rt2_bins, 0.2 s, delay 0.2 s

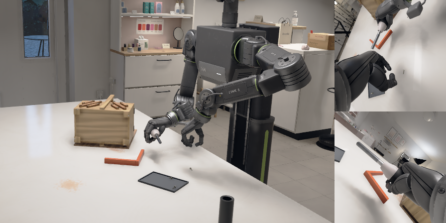R 425 38 66, 51 4 -86, 86 -4 50, 0, tips 13 39 102, 17 47 104, 5 28 97, -11 39 103, -24 40 91. L 340 231 92, -15 17 -97, -67 71 22, 3, tips 15 -28 91, 15 -51 92, 6 -36 62, -8 -34 55, -18 -33 50. Base. Camera 1152 1484 622, -47 -84 -26, -88 48 4

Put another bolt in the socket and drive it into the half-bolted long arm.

0 128 128 128 128 128 128 255 128 128 128 128 128 128 128 128 128 128 128 128 128 128 128 128 129 115 111 126 150 246 128 128 128 128 128 128 128 128 128 128 128 128 128 128 128 128 128 128
